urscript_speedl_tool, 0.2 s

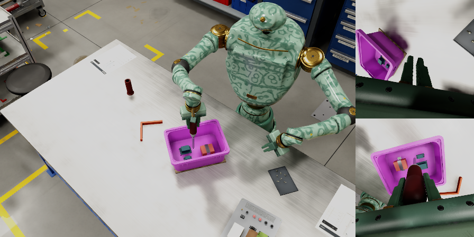R 3 1207 973, -2 100 -2, -98 -2 -21, 35. L 352 1350 925, -43 85 30, 43 49 -76, 8. Base. Camera 1521, -4 76 64, 100 6 0

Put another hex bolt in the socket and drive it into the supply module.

speedl(in_tool([-0.036, 0.000, 0.151, -0.11, -0.05, -0.29]), a=5) # right
rq_move(203) # right
speedl(in_tool([0.051, 0.063, -0.062, -0.22, 0.21, 1.39]), a=5) # left
rq_move(234) # left
set_base([0.000, 0.000, 0.00])
